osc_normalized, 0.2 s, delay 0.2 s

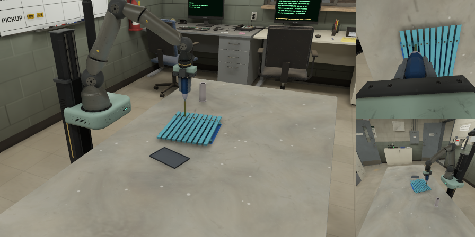R 500 149 178, -1 0 -100, 99 12 -1, 33. Base. Camera 1155 -1228 725, -41 81 -42, 90 44 -2

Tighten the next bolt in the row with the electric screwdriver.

[-0.001, 0.000, -0.012, 0.000, 0.000, 0.000, 0.59, 0.000, 0.000, 0.000]
